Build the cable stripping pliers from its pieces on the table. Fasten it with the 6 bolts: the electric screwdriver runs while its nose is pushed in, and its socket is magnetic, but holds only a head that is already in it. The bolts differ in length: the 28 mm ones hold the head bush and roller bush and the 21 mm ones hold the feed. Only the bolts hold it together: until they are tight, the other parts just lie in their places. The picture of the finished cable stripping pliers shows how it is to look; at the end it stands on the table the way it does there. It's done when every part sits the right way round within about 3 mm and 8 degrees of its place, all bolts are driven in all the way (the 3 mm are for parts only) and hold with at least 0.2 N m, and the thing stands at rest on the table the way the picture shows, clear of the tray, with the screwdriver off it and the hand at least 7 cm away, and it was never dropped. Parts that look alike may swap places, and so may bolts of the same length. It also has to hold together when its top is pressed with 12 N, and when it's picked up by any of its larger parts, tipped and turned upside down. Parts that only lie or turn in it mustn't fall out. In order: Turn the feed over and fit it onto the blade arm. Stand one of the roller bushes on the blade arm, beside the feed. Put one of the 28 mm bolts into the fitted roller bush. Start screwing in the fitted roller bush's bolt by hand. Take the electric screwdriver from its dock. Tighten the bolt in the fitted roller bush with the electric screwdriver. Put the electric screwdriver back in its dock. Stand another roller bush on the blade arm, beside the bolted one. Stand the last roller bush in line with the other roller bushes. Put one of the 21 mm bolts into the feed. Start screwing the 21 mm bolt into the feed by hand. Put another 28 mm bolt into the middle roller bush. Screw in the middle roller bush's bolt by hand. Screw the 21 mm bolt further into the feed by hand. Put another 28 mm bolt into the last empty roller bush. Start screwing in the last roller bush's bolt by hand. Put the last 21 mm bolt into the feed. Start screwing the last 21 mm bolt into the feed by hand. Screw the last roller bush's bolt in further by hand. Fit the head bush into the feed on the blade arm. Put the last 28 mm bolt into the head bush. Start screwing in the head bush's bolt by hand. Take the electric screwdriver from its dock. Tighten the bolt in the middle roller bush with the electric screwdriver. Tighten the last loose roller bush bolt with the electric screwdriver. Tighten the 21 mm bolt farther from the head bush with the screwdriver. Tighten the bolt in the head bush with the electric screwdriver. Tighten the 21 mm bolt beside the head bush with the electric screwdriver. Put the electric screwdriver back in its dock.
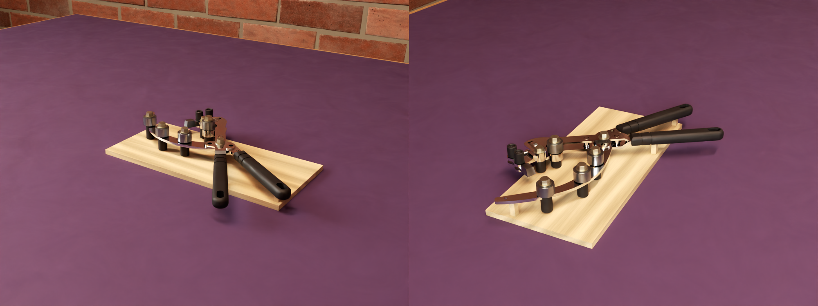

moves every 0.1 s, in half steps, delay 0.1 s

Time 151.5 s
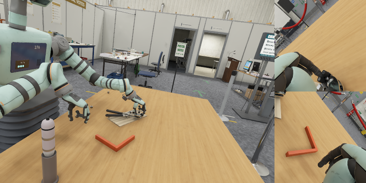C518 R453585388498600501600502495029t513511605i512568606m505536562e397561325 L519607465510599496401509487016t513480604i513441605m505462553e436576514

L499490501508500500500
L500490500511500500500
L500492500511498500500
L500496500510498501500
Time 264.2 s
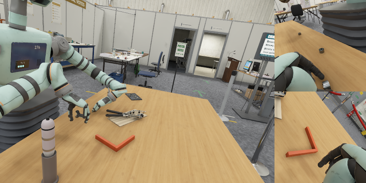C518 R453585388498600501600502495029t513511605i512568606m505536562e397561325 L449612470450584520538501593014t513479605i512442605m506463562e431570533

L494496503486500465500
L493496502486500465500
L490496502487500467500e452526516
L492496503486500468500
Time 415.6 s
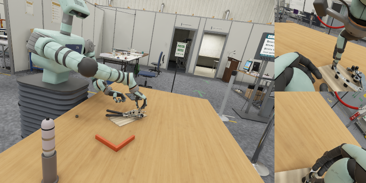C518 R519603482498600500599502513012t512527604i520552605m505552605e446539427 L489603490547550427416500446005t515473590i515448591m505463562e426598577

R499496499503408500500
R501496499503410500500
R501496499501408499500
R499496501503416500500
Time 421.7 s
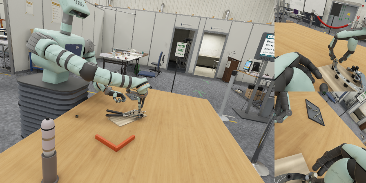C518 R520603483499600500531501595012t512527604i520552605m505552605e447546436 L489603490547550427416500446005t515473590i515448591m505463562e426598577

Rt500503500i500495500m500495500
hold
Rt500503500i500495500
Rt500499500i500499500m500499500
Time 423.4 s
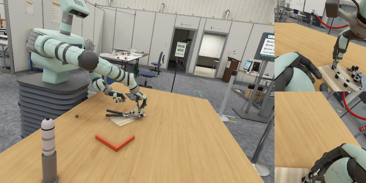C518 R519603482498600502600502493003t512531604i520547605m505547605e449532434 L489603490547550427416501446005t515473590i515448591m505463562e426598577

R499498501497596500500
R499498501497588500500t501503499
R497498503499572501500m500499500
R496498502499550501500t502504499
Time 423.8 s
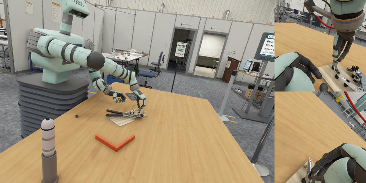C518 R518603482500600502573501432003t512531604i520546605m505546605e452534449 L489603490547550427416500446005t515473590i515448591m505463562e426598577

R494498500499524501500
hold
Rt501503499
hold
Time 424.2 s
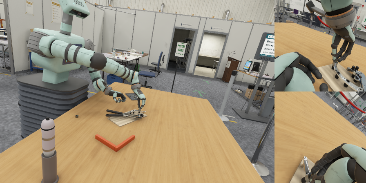C518 R518603482500600501561501421002t513532604i520546605m505546605e453534453 L489603490547550427416500446005t515473590i515448591m505463562e426598577

Rt500503499
Rm500499500
R499498501
R499498504
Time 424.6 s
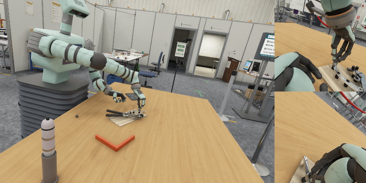C518 R518603483499600501561501421002t513532604i520546605m505546605e453534453 L489603490547550427416500446005t515473590i515448591m505463562e426598577

hold
hold
hold
R497498503t500501500
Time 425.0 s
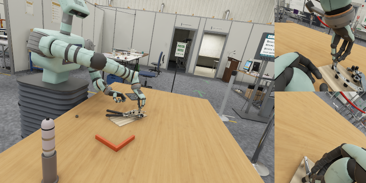C518 R518603483499600501561501421002t513532604i520546605m505546605e453534453 L489603490547550427416501446005t515473590i515448591m505463562e426598577

Rt500501500i500499500m500499500
Rt500499500i500501500m500501500
Rt500498500i500502500m500502500
Rt500497500i500503500m500503500
Rt500497500i500503500m500503500
Ri500503500m500504500
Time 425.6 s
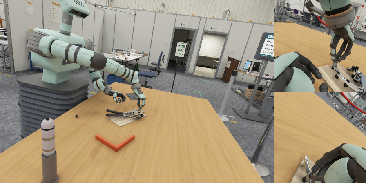C518 R518603483499600501561501421007t513529604i520549605m505549605e453534453 L489603490547550427416500446005t515473590i515448591m505463562e426598577

hold
hold
Rt500499500i500501500m500502500
Rt500498500i500501500
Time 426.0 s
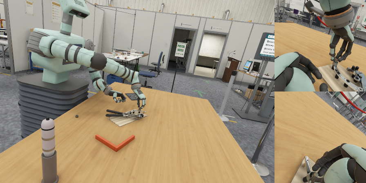C518 R518603483499600501561501421011t513528604i520551605m505552605e453535453 L489603490547550427416500446005t515473590i515448591m505463562e426598577

R497494500i500501500
R497488500
R499480499
R499478499
R497482500
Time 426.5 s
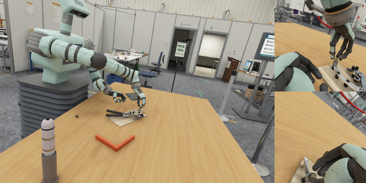C518 R518601483499600501561501421013t513527604i520552605m505553605e453533453 L489603490547550427416500446005t515473590i515448591m505463562e426598577

R497488500500502500500
hold
hold
hold
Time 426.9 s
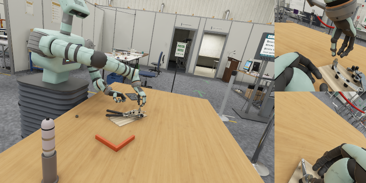C518 R518599483499600501560501420014t513526604i520552605m505553605e453532453 L489603490547550427416500446005t515473590i515448591m505463562e426598577

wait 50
L499494501
R497494500 L499490504
R497488500 L501476517e486506503
R499482499500498500500 L504458531
R497478497500490500500 L504448537
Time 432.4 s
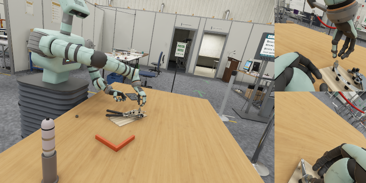C518 R518598483499600501560501420014t513526604i520552605m505553605e453531452 L489599493547550427416500446005t515473590i515448591m505463562e424598579

R496474496500484500500 L506446538
R494472492500478500500 L505460527
R494472492500470500500e496478461 L502476513
R495474490500466500500 L499488504
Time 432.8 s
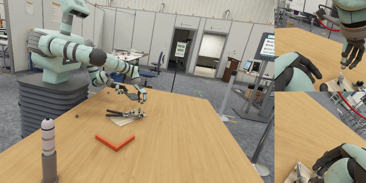C518 R518593482499600501571501430014t513526604i520552605m505553605e452527444 L490590499547550427416500446005t515473590i515448591m505463562e424598581

R495474487500466500500
R495474487500466500500
R494474489501466501500
R495474490501468501500
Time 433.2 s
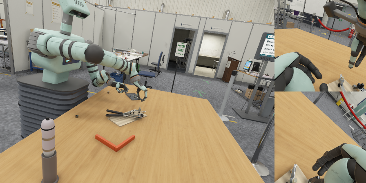C518 R518588480499600500586501449014t513526604i520552605m505553605e451524437 L490589500547550427416500446005t515473590i515448591m505463562e424598581

R498476490500468500500
R497478492500472500500
R495480493500476500500
R497486497500484500500
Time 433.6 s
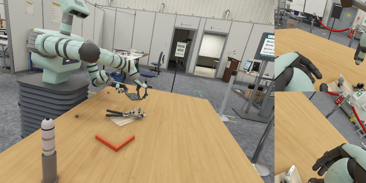C518 R517583477499600500596501473014t513526604i520552605m505553605e447522427 L490589500547550427416500446005t515473590i515448591m505463562e424598581

R499492499
R499494499
hold
hold
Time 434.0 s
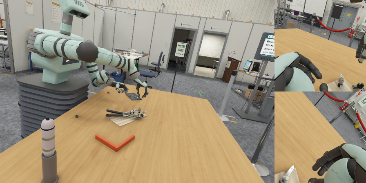C518 R517582477499600500597501478014t513526604i520552605m505553605e447522427 L490589500547550427416500446005t515473590i515448591m505463562e424598581

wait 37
Rt500498501i500503501m501500501
Rt500490502i500512502m501507502
Rt500477502i499524502m500519503
Rt500469500i498528500m499526502
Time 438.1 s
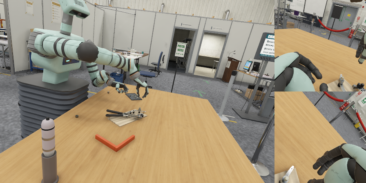C518 R517582477499600500597501477024t513521605i520559607m506556606e447522427 L490589500547550427416501446005t515473590i515448591m505463562e424598581

Rt500472497i498525496m498526499
Rm498520497
hold
hold
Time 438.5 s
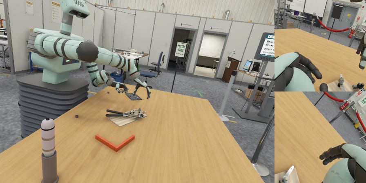C518 R517582477499600500597501477081t513491603i518588604m504587606e447522427 L490589500547550427416501446005t515473590i515448591m505463562e424598581

Ri500501500
Rm500501500
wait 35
Re499514499
R497496503500498500500e497546494
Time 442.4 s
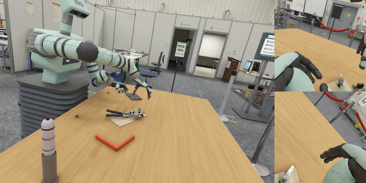C518 R517581477499600500597501477081t513489603i518589604m503590605e447523426 L490589500547550427416500446005t515473590i515448591m505463562e424598581

Re493572496
Re490580502
Re489582509
Re488584516
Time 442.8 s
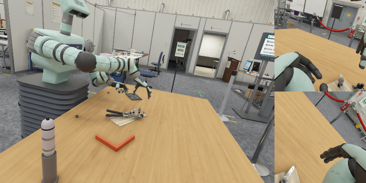C518 R517581477498600501598502478081t513489603i518589604m503590605e445539426 L490589500547550427416500446005t515473590i515448591m505463562e424598581

Re485582525
Re484578535
R499500499e487558529
hold
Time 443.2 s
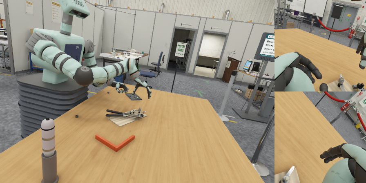C518 R517581477498600501598502479081t513489603i518589604m503590605e443552431 L490589500547550427416500446005t515473590i515448591m505463562e424598581

hold
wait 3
R497496500
hold
hold
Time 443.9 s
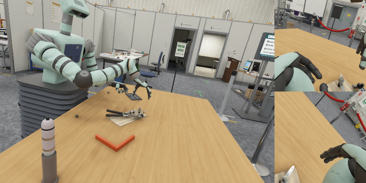C518 R517582477499600500598501478081t513489603i518589604m503590605e442555432 L490589500547550427416500446005t515473590i515448591m505463562e424598581

R496496499503502500500t500509501i500491501m500495500
R493494496
R485494484506504497500t500507501m500495500
R470496464513508495500i500499500m500495500
R456496445518510495500
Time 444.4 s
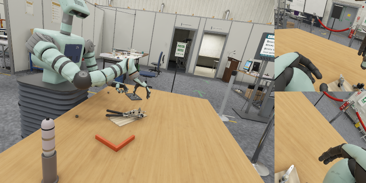C518 R515581475500600504597501476072t513498604i518580605m503585605e438558427 L491589500547550427416500446005t515473590i515448591m505463562e424598581

R444496428522514494500m500497500
R436496422524516492500
R433494419525516491500
R433494419524516489500
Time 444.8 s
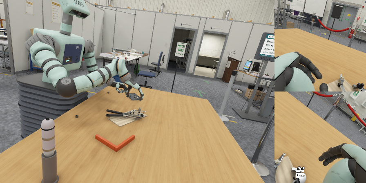C518 R505581461507598519594500467070t513498604i518581605m503581605e427563414 L490589500547550427416500446005t515473590i515448591m505463562e424598581

R433496419524516489500
R436498419524516489500
R436500419524516486500
R435500418524516486500
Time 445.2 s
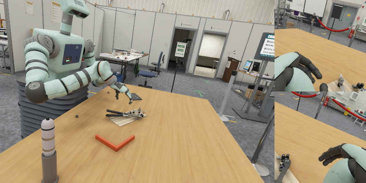C518 R489581441520591537589499454070t513498604i518581605m503581605e397567396 L490589500547550427416501446005t515473590i515448591m505463562e424598581

R436498419524516486500e377504476
R435498423522516485500
R434498425521518484500
R434496425521518484500
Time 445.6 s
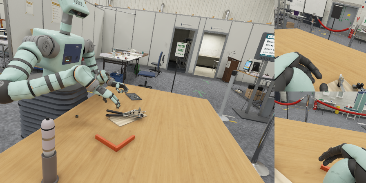C518 R475581424536580549582498443070t513498604i518581605m503581605e369567393 L490589499547550427416501446005t515473590i515448591m505463562e424598581

R434494425519516482500
R433496422521516481500e396504529
R435496420521518481500
R436498422518518481500
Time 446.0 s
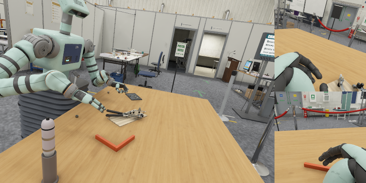C518 R461580407552565555574497433070t513498604i518581605m503581605e346566398 L490589499547550427416501446005t515473590i515448591m505463562e424598581

R435500423518516478500 L500496503
R432502426518516478500e432494538
R432500423518518478500
R434500425516520477500e461524548
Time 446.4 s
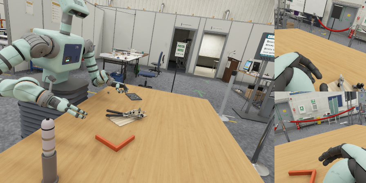C518 R447579390568548556565496424070t513498604i518581605m503581605e330564406 L490589500547550427416501446005t515473590i515448591m505463562e424598581

R435502423516518477500
R436502425516516477500
R435498426513518477500
R442496424513518477500
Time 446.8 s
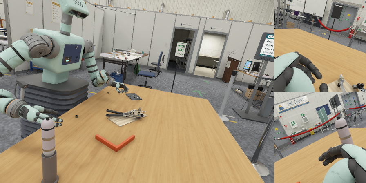C518 R435579375580531551555496417070t513498604i518581605m503581605e328572415 L490589500547550427416501446005t515473590i515448591m505463562e424598581

R460494422512516476500
R481492417512516476500
R502490412512518476500
R515488416510516477500
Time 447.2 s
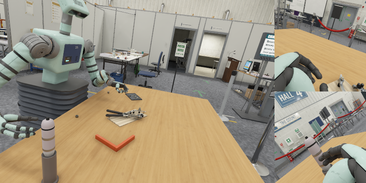C518 R427578354591508541542495409070t513498604i518581605m503581605e338582417 L490589500547550427416501446005t515473590i515448591m505463562e424598581

R519486430508514480500
R515488451505512486500
R508492477503506491500
R504494493
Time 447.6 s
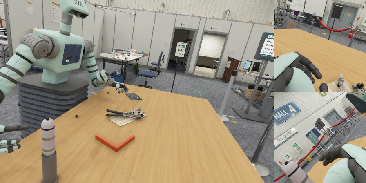C518 R430575340594494533533495406070t513498604i518581605m503581605e349584413 L491589499547550427416501446005t515473590i515448591m505463562e424598581

R501496499500502500500
R501498501
hold
hold
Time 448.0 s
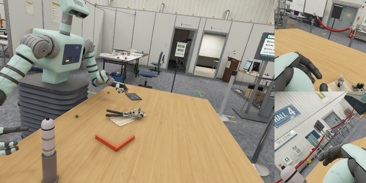C518 R431575339594493532532495405070t513498604i518581605m503581605e350584413 L490589500547550427416501446005t515473590i515448591m505463562e424598581

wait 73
Lt500499500i500501500
R502496504
R506496505 Lt500494498i501505498m500500499
R516494509 Lt501487494i502512494m500500497
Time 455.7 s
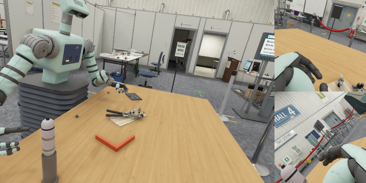C518 R432576339594493532532495405070t513498604i518581605m503581605e350584413 L490589500547550427416501446003t515472590i515450591m505463562e424598581

R527494515 Lt502481489i503517489
R537494518 Lt502484491i503514491m500500497
R543494521 Lt502487493i502511494m500500497
R545496520
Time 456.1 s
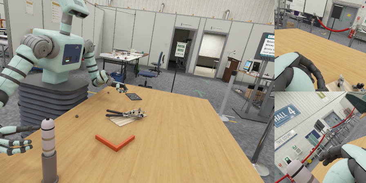C518 R439575342594493532532495405070t513498604i518581605m503581605e352585413 L491589500547550427416501446000t515465588i517456588m506463559e424598581

R547496519 Lt499504502i499497503m500501500
R550496519 Lt499504502m500500505
R547496519
R542496517
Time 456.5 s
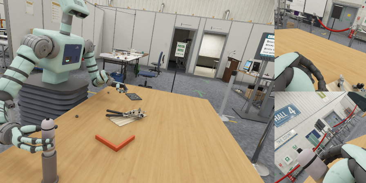C518 R451575346594493532532495405070t513498604i518581605m503581605e358587413 L491589500547550427416501446000t515468590i516453591m506464561e424598581

R534496513
R524496509
R517496508
R510496507
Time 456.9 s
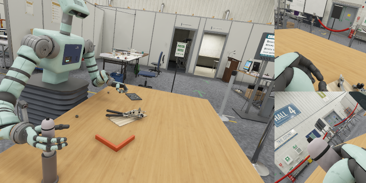C518 R457575348594493532532495405070t513498604i518581605m503581605e361587412 L491589500547550427416501446000t514468590i516453591m506463562e424598581

R504496504
hold
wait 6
Ri500498500
Rt503508501i500483499m500492499
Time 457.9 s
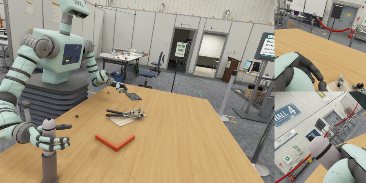C518 R458575348594493532532495405070t513498604i518581605m503581605e362587412 L491589500547550427416501446000t514468590i516453591m506463562e424598581

Rt509520500i500459484m500470490
Rt512539493i499457462m501457470
Rt512546484i499473452m501463455
Rt507537483i499493466m501482459
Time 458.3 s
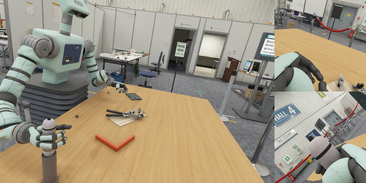C518 R458575348594493532532495405000t524532600i517534571m504538578e362587412 L491589500547550427416501446000t514468590i516453591m506463562e424598581

Rt503521487
Rt503509493i500504486m500500485
Rt501506493i501505485m500502485
Rt499509492i501506485m500503484
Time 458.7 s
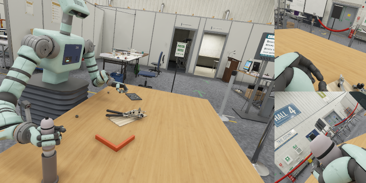C518 R458575349594493532532495405000t529548590i517532566m504532566e362587412 L491589500547550427416501446000t514468590i516453591m506463562e424598581

Rt500507494i501507485m500502486
Rt500507495i501507484m500503485
Rt501508495i501509484
Ri501509483m500504484
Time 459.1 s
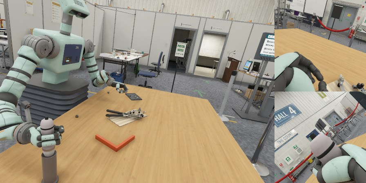C518 R459575348594493533532494406000t529552586i517531565m505531565e362587412 L491589499547550427416501446000t514468590i516453591m506463562e424599581

Rt500506497m500505483
Rt500507497i501508482m500506483
Ri501509483m500506482
Rt500508496i500509482m500506482
